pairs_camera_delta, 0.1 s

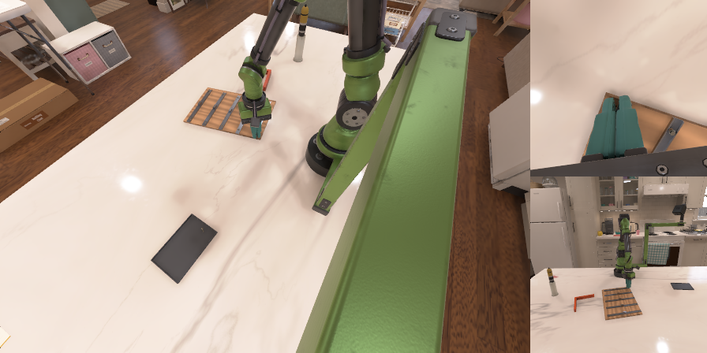R -32 -154 672, 0 51 86, -97 21 -13, 5. Camera 530, 0 -50 -87

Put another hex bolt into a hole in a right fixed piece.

position x=-2 y=+2 z=+2 rotation rx=+0.1 ry=+10.1 rz=+17.5 grip=-1
